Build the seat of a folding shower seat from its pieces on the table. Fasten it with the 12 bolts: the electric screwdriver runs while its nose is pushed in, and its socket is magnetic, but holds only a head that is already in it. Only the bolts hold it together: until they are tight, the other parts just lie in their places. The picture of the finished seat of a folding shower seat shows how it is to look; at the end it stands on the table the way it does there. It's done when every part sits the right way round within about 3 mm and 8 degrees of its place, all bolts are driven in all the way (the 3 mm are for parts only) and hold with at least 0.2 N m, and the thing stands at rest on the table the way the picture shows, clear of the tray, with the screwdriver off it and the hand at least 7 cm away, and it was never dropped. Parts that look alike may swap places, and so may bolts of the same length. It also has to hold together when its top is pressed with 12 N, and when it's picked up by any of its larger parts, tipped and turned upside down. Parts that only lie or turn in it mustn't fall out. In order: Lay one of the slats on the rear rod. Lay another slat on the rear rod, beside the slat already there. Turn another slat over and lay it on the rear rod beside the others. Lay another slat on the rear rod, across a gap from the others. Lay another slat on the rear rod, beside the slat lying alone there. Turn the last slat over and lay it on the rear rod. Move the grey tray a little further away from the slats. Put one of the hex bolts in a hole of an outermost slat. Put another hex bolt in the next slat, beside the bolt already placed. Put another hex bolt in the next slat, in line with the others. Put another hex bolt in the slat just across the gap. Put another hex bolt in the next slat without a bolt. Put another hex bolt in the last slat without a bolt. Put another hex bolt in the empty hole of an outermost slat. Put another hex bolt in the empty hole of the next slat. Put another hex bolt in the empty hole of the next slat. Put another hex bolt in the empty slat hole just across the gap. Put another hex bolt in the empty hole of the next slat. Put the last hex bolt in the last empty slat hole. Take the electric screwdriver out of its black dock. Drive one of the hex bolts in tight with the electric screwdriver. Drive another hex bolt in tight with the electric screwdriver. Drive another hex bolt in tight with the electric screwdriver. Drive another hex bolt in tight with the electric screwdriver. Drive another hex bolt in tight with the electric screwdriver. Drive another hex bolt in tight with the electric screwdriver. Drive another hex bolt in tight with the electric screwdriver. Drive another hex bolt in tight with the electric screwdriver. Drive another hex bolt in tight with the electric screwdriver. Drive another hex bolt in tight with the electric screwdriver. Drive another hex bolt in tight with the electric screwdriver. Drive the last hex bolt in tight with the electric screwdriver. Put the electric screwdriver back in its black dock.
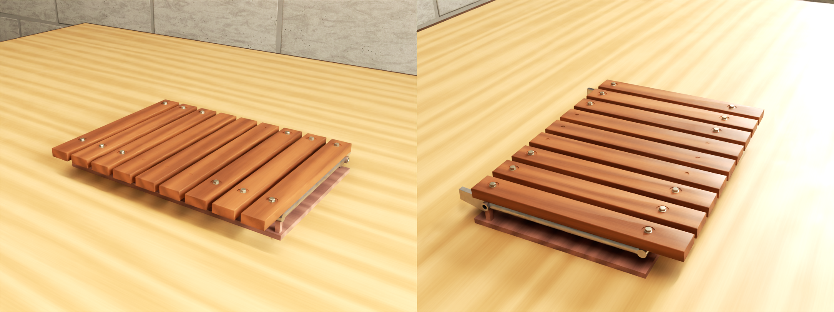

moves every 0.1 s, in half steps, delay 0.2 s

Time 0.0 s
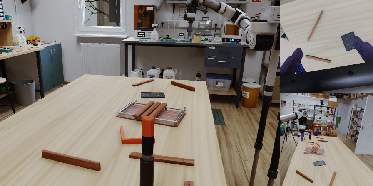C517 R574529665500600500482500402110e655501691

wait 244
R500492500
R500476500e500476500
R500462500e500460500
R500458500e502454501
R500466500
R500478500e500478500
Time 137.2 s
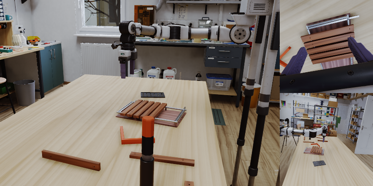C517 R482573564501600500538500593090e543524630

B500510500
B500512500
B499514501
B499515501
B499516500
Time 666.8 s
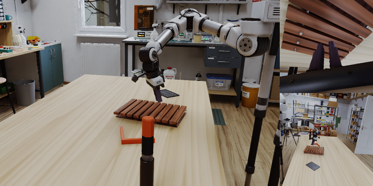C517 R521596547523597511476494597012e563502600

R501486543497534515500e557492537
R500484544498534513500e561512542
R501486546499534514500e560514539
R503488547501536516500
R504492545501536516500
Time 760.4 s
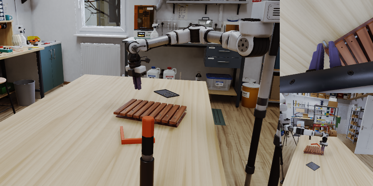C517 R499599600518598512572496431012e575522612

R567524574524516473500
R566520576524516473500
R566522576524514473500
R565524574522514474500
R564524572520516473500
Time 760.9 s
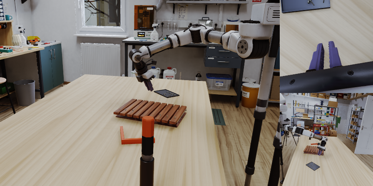C517 R517606620543585529560497420012e576523612

R565520570521514471500
R565520567520512473500
R562520565517512473500
R548516553513510479500
R531512532508508486500
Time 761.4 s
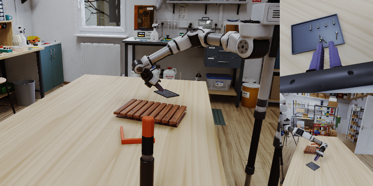C517 R537612641569563536547499412012e574530612

R515506516506504492500
R506502505
hold
hold
hold
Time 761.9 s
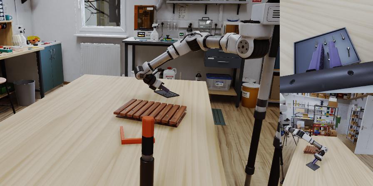C517 R541614645574556536544500410012e573533611

hold
hold
hold
hold
hold
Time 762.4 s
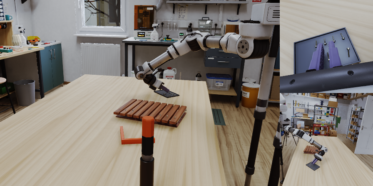C517 R541614645574556536544500410012e573532611

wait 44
R503502502
R508506506
R513510509
R518512513
R518512513
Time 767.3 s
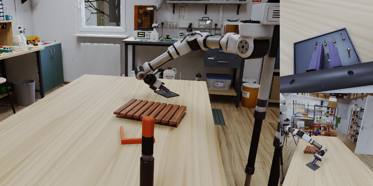C517 R542615646574556536544500410012e574533612

R513510509
R508506506
R504504505
R503502502
hold
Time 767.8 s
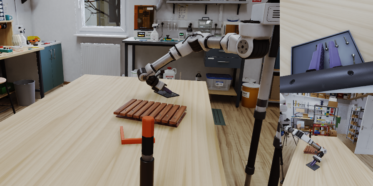C517 R546617649574556536544500410012e576534613

R502500501500500500488
R502500501
hold
hold
hold
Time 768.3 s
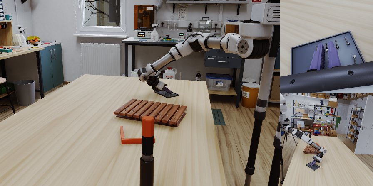C517 R546617649574556536544500410006e576534613

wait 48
R500498500
R500492500
R498486499
R491476496498498503500
R481468489495496506500
R464464471492494514500
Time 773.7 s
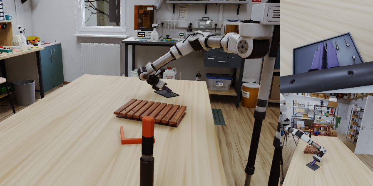C517 R545614649574557537545500411006e577531613

R444466454489490519500
R430470444485488524500
R422476438483486527500
R420476437483486527500
R418476435480486527500
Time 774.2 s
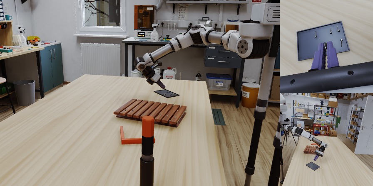C517 R530606637558573536553499415006e577522613

R418474435478486526500
R422474433478486526500
R428474435479486525500
R430476439479486525500
R431480435477486525500
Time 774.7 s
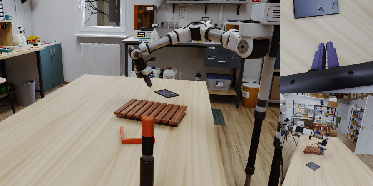C517 R507598617531592525565499424006e575519611

R435486426475484524500
R443496419475484524500
R451504412473486523500
R458510408473486523500e502534504
R464512407475484521500
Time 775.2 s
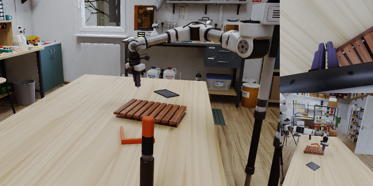C517 R491596596508600506576498435006e574521611

R465512405473484520500
R462510403471486519500
R463514401471486519500
R466514401471484519500
R468514405470484518500
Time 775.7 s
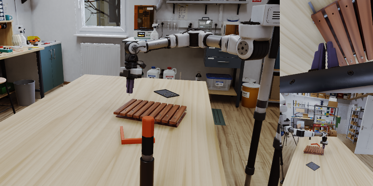C517 R482599572492598483584497445006e572531611

R468514412471486516500
R473514426476488512500
R480514443481492509500
R488516466488496506500
R495518486495498504500
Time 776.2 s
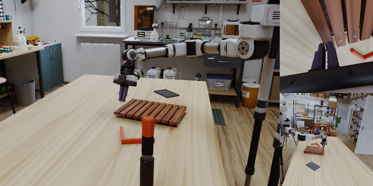C517 R474603550483589458590497457006e568543607

R498514496
R500510500
hold
hold
hold
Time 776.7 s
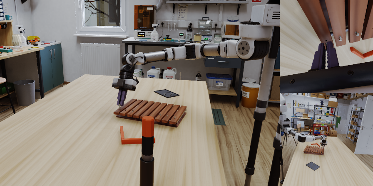C517 R474606549482589457590497457006e568546606

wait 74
R500502500
R500504500
R500506500
R501508498
R501506498
R501504498
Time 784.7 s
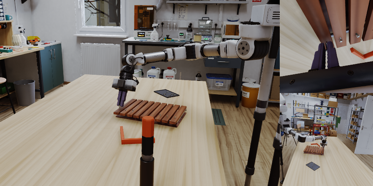C517 R474607549482589457590497457006e568547606

R500502497
R500502497
hold
R500502500
hold
R499502502
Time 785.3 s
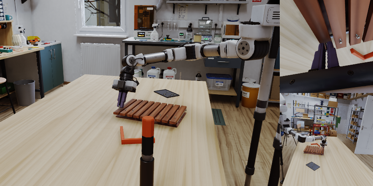C517 R474608548482589457590497457006e568547606

hold
R499500502
hold
R501500498
hold
R503500500
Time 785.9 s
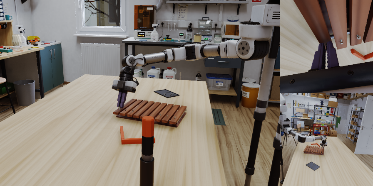C517 R474608548482589457590497457006e568547606

R502500501
R500502503
hold
R502504501
R499504502
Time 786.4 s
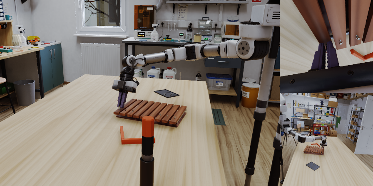C517 R474608549482589457590497457006e568547606

R499504502
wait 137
R500500500500500500515
R500500500500500500503
R500500500500500500506
hold
